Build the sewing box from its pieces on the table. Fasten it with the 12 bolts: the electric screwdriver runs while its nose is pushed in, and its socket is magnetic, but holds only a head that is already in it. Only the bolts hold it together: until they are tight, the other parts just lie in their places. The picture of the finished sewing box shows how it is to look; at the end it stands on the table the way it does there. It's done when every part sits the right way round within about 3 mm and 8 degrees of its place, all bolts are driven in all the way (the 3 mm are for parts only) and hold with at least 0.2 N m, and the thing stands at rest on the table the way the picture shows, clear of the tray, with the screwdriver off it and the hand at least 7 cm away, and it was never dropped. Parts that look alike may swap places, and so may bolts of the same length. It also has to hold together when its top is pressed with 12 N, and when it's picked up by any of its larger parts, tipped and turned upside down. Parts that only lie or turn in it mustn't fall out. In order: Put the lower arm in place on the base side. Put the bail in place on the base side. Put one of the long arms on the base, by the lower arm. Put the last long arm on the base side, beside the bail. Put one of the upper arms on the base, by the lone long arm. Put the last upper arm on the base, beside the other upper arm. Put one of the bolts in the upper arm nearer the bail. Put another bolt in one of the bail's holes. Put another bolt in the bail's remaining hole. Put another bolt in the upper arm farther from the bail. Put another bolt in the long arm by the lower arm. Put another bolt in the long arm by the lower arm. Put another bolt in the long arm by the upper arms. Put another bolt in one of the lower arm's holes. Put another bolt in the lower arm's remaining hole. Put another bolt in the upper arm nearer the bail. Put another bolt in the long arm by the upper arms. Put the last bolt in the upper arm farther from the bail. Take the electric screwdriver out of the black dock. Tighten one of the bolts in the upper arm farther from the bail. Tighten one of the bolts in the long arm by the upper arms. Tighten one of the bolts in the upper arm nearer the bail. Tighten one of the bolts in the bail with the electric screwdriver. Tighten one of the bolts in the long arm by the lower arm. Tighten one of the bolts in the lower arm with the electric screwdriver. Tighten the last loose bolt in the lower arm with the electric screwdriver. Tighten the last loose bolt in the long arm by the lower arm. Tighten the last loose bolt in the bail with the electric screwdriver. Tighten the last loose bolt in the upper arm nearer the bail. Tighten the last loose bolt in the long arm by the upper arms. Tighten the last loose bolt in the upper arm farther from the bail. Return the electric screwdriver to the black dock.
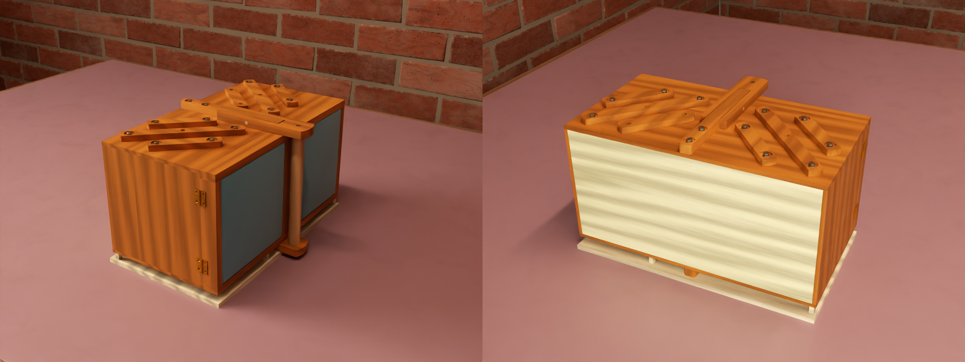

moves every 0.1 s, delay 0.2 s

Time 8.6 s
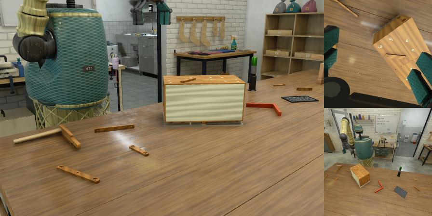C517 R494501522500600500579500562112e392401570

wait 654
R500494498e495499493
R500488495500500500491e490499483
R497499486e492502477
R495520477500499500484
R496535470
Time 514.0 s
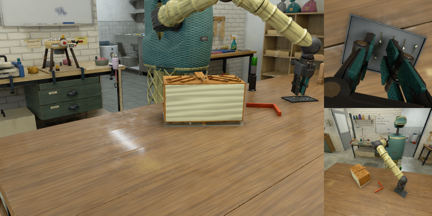C517 R677584602496598521599500515021e577464593

hold
hold
hold
hold
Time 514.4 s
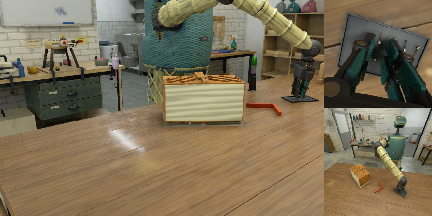C517 R677587603497598521599500515021e577466593

hold
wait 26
R500500501500501500492
R501502501500504500500
R502505502500508500500
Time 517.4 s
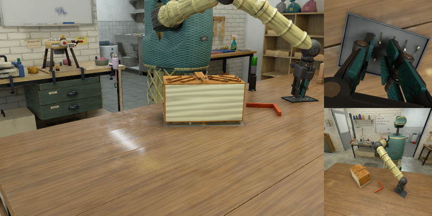C517 R677586603497598521599500515021e577466593

R502506502500508500500
R501506502500505500500
R500505501500503500500
R500505501
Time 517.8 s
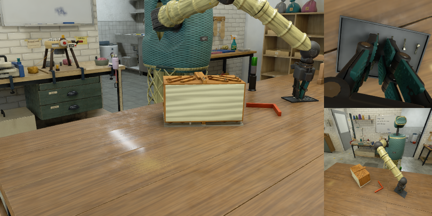C517 R678589603499598521600500505013e578466593

R500503500500500500503
R500502500500500500497
hold
R500500500
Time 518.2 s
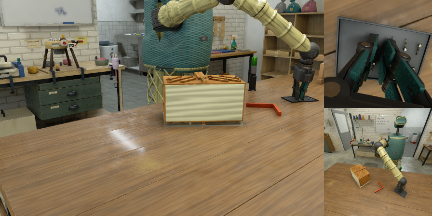C517 R678590603499598521600500504016e578466593

hold
hold
hold
hold
hold
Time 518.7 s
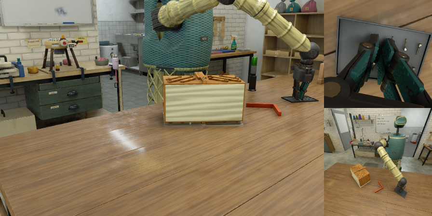C517 R677590603499598521600500503010e578466593

hold
hold
R500500500500500500504
hold
R500500501500500500487
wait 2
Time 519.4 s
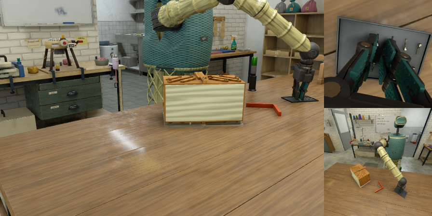C517 R677590603499598521600500503014e578466593

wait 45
R500499500
R499491500
R497479500501502500500
R489474495504507500500
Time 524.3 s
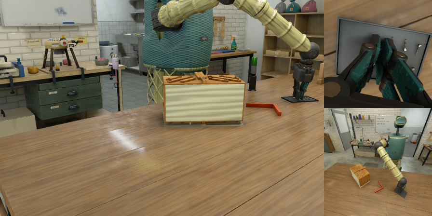C517 R677589604499598521600500503006e578466593

R478476490507514500500
R469476483510520499500e453488475
R465473479512523498500
R464470478512524497500
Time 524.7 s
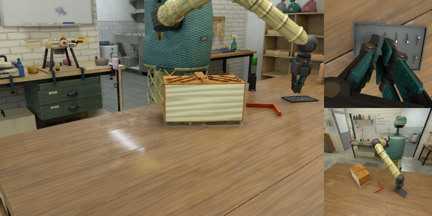C517 R671579601503596527599500489006e571459591

R464469480512524496500e434488477
R462470480512525495500
R458472478511525494500
R458475478511524493500e424494487
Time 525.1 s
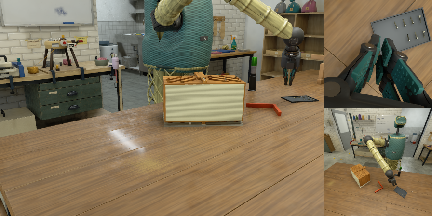C517 R656566592520590539589499455006e546453580

R460476479510524492500
R459477478509525492500e423498495
R458477478508525491500
R457479478507524490500
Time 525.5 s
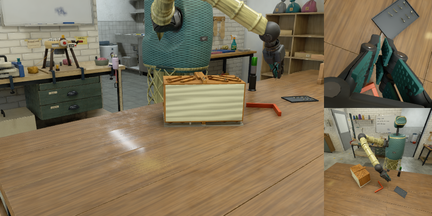C517 R639556582544580539567500426006e514449575

R457481478506524490500e425504509
R459483479505523490500
R462485483503520490500
R471489487502516492500
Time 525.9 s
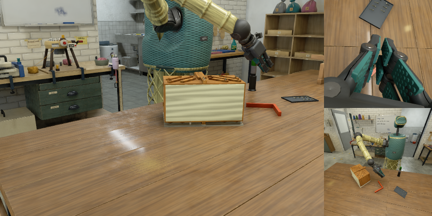C517 R620547573568569526535501406006e481449576

R480494490501512495500
R486496492501509496500
R486496493500508496500
R477493491500512495500
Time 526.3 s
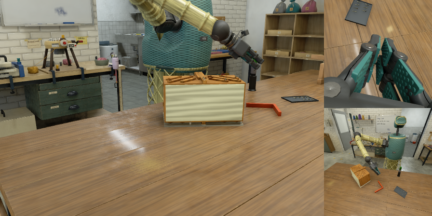C517 R608543567579560511514501401006e460450582

R468490487500516493500
R461488485499520490500
R457490483499524489500
R455491483498526488500e456506526
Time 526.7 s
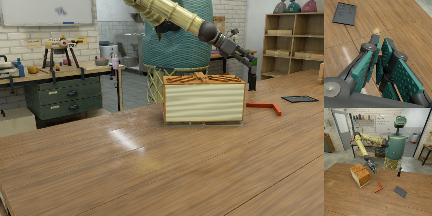C517 R597539562585552495494500400006e448451587

R453490483496526488500
R452490485494526489500
R453492486494526490500
R453495485493527490500e468529519
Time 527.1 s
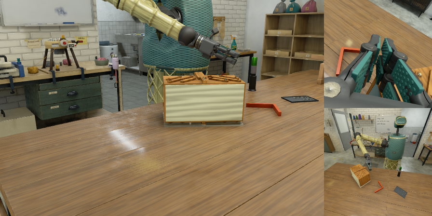C517 R577535555585536461458501409006e427455598

R453498485492527491500
R454499486491527491500
R455500487490527492500e484541507
R456502487489527494500e495527499
